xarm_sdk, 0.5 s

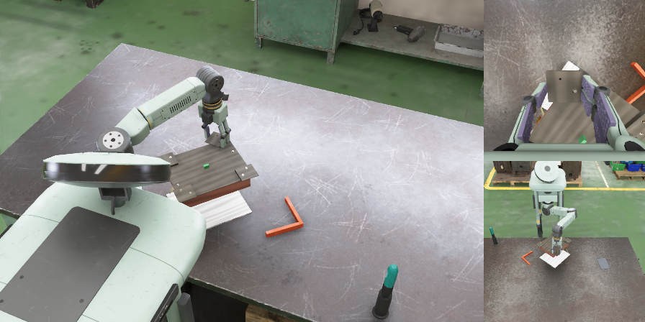R 809 90 204, 6 -1 -100, -13 -99 1, 58. Base. Camera -470 -560 1448, 67 29 -69, 39 -92 -1
arm.set_servo_cartesian([808.9, 90.5, 204.3, 179.7, -3.5, -7.2])
arm.set_gripper_position(413)
base.move(0.0, 0.0, 0.0)

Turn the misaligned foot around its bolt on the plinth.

arm.set_servo_cartesian([802.5, 91.4, 205.4, 179.7, -2.9, 11.9])
arm.set_gripper_position(318)
